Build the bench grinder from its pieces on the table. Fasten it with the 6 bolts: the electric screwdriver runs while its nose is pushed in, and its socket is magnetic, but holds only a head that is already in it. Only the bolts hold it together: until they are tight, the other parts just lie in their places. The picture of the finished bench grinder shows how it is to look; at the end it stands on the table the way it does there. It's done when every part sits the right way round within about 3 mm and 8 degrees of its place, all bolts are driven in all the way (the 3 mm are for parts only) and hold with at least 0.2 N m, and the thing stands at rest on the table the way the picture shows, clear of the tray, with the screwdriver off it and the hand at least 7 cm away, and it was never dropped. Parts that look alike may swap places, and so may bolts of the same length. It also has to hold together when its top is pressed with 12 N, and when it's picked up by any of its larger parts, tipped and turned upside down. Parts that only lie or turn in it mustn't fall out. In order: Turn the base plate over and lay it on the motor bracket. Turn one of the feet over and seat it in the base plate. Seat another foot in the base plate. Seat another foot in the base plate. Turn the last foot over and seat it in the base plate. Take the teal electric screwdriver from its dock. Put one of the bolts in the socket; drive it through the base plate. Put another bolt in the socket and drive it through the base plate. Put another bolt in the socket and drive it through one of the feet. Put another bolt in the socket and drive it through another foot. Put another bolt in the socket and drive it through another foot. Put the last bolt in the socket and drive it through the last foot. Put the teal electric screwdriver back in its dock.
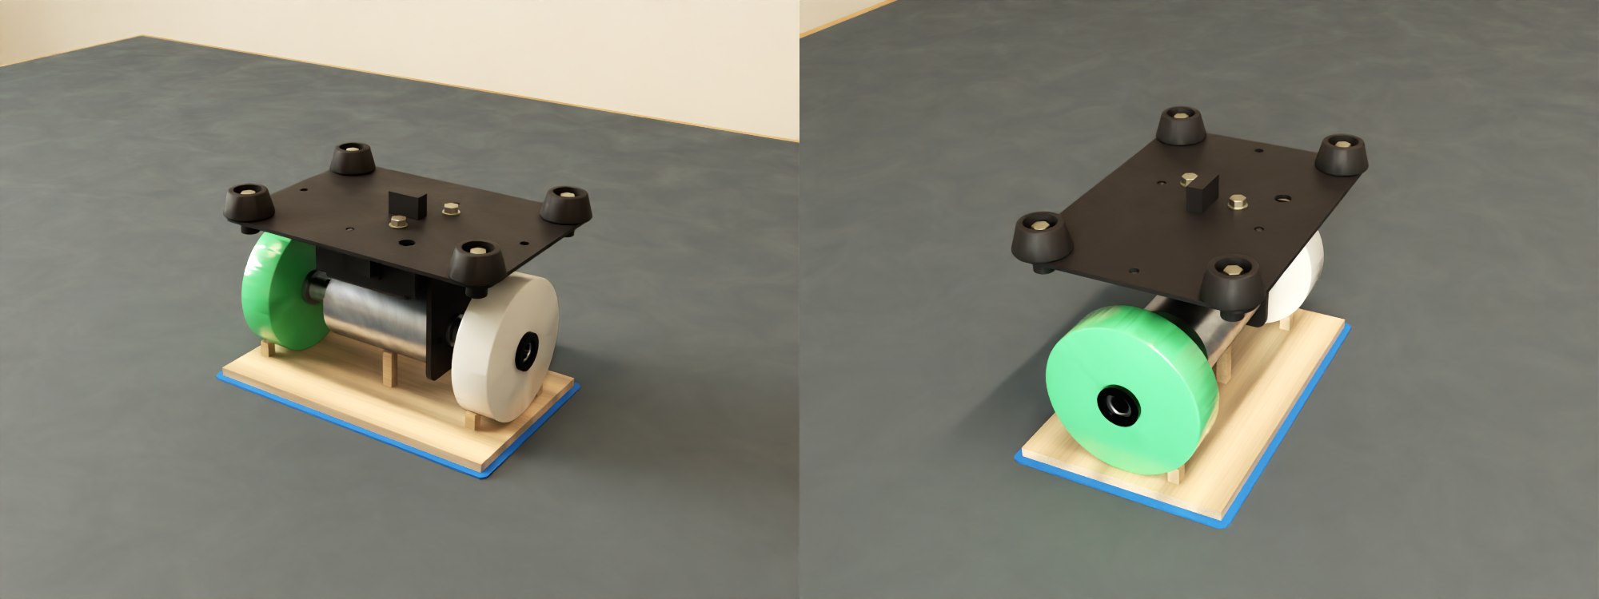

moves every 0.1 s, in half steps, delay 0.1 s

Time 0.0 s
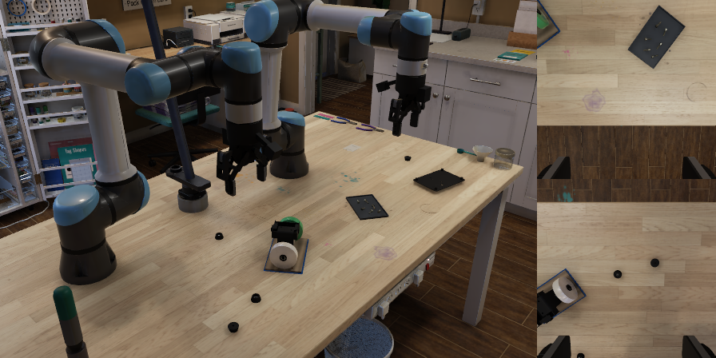C527 R487631500499600500431500427085 L592631580500600500569500573085

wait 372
L503504505498498500500
L507510518496494501500
L514522533490488500500
L523534553484482501500
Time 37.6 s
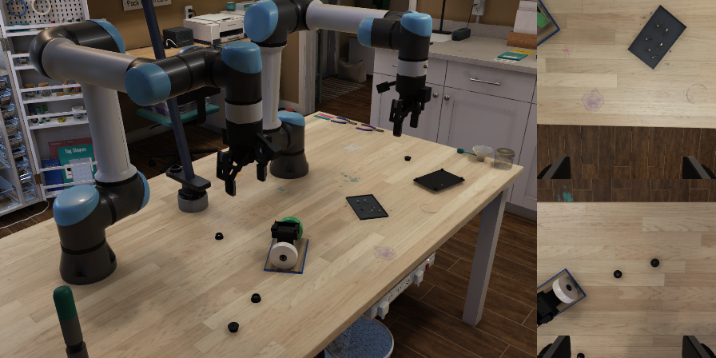C527 R487631500499600500431500427085 L593632582500600497566502575085

L531546568479478502492
L535550577477474502500
L537552580477472502500
L536552582477470502500
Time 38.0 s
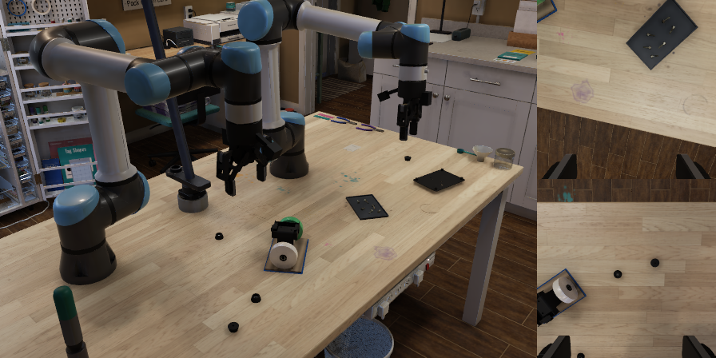C527 R487631500499600501431500427085 L599642597500598482552515584077

L536554582475470502493
L539552580476472500500
L540554582478472500500
L536554582477472502500
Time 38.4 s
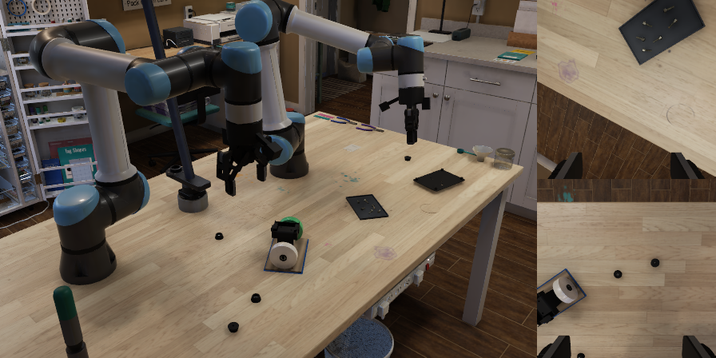C527 R487631500500600501431500427085 L608654614504594465533532589070

L536554584477472502493
L538554584477472502500
L538552582477470502500
L537552578477472502500
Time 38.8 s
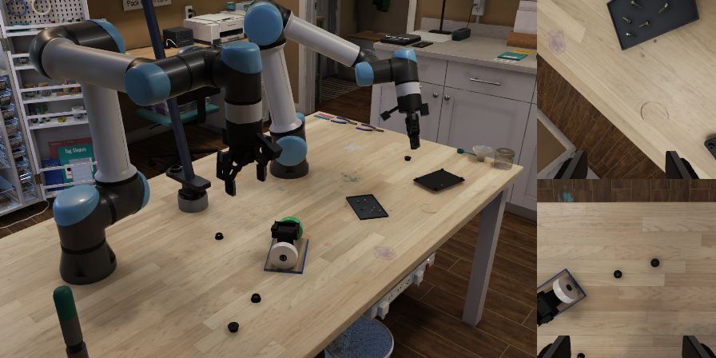C527 R487631500500600501431500427085 L616665633511586451514548587063

L537552578478472500493
L539554580478472500500
L540556582477470502500
L539554580477472502500
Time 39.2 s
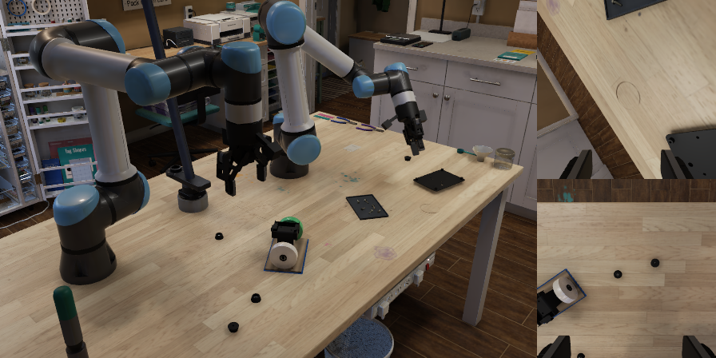C527 R487631500500600501431500427085 L624677650522577440495563578056

L539554580477472502493
L539554580477470502500
L537554580477470502500
L537556578477472502500
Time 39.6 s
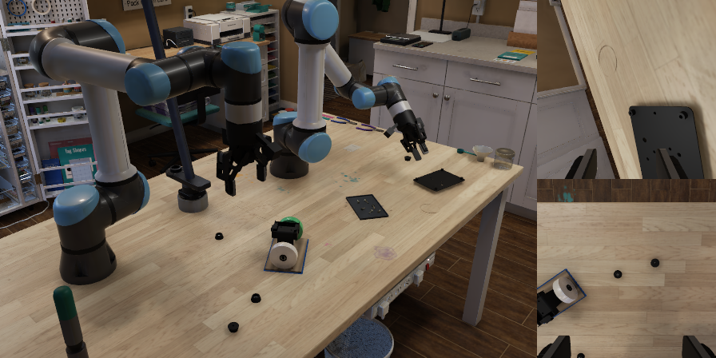C527 R487631500500600501431500427085 L632688668534566433479575563049

L537558564482476501495
L533562532488484500500
L525558507492490501500
R500500500 L518542493
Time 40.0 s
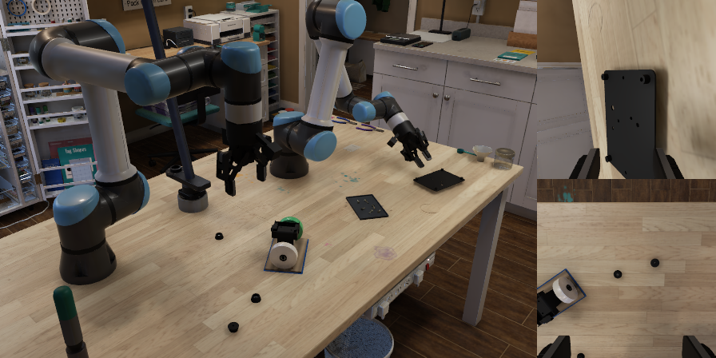C527 R487631500500600500431500427085 L639701679543558431470582549044

L510526490
L505512493
L503508496
R500500500 L501504496
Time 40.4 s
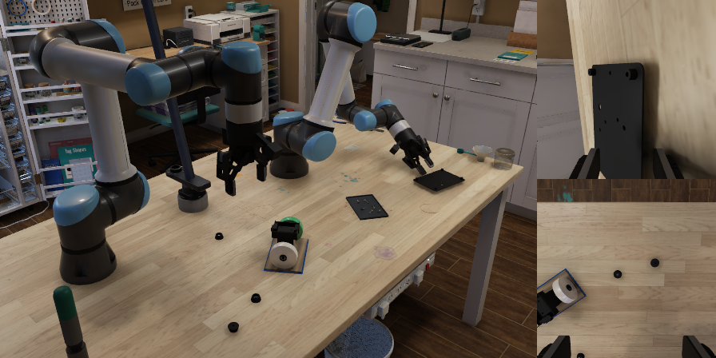C527 R487631500499600500431500427085 L641706677544557431469582548044

L500504498
hold
hold
hold
hold
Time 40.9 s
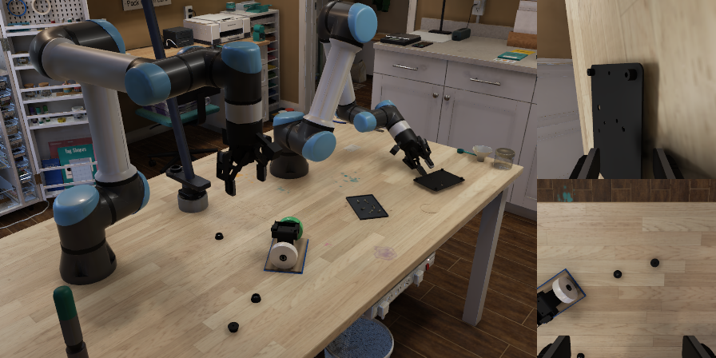C527 R487631500499600500431500427085 L641707677544558431469582548044

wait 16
L503502496
L506502491
L509502485
L511500484
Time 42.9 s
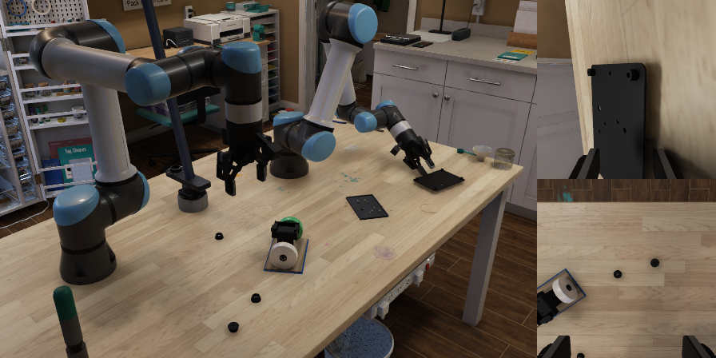C527 R487631500499600500431500427085 L642706676544558432469582549044

L509500483
L509502483
L509500485
L508500487
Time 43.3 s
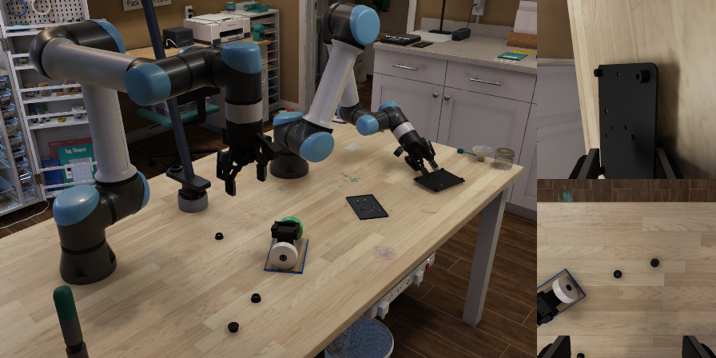C527 R487631500499600500431500427085 L644706673544558431469582549044

L508500487
L508500487
L508498491
L502494498498500498500
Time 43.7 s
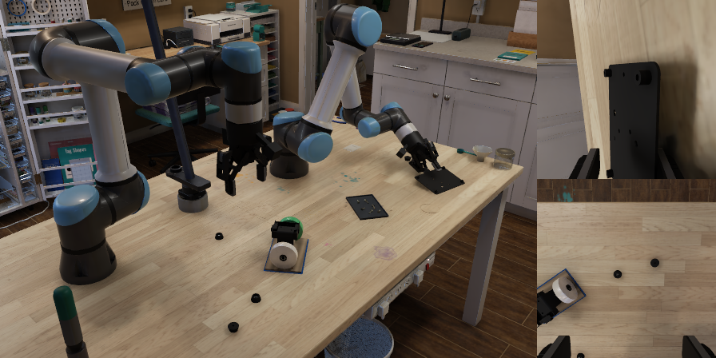C527 R487631500499600500431500427085 L646707670544558431469582548044

L500492502498500498492
L500488502496500497500
L500486500496500497490
L500486500496500497500
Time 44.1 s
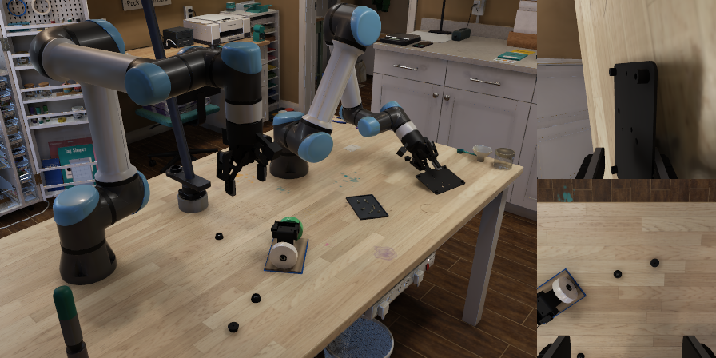C527 R487631500499600500431500427085 L646705670545556430470583547029

L500486498496500497491
L500488498
L503492496498500500493
L502494498
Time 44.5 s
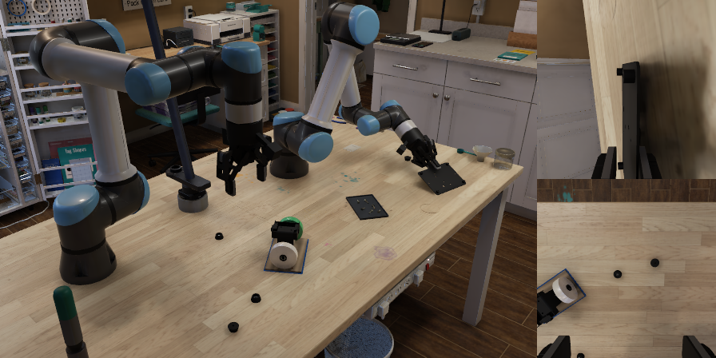C527 R487631500499600500431500427085 L646702670546554429471584545009

L500496498
hold
hold
L500500500498500498492
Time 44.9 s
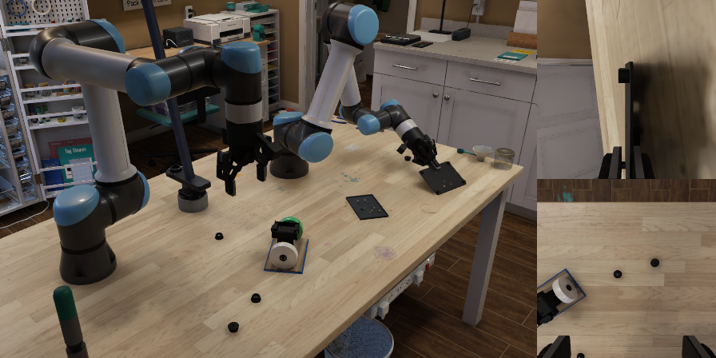C527 R487631500499600500431500427085 L646701669546553429471585545008

hold
L500500500500500500500
hold
hold
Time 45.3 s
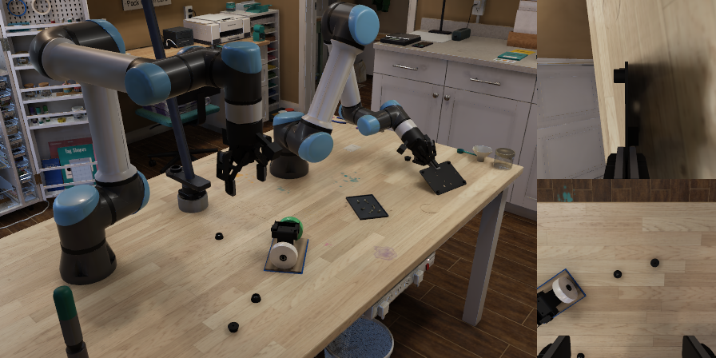C527 R487631500499600500431500427085 L646701669546553429472585544001

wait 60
L500498500
R506502509500504498500 L500486500
R515506521501510494493 L500468500
R524508539502516488500 L493444493504498503500
